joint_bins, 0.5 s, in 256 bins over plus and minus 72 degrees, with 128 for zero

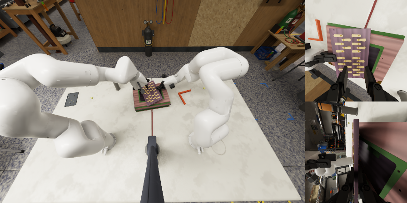R joints 27 28 -22 119 75 89 -58, 460 -62 128, -32 89 -34, 12 -32 -94, 8. L joints 53 -15 -19 143 12 36 -134, 404 61 198, 12 -32 -94, -32 88 -34, 38. Camera -91 -1 794, 53 -1 -85, -1 -100 0

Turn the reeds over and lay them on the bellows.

128 128 128 128 128 128 128 0 133 145 127 128 141 113 119 110
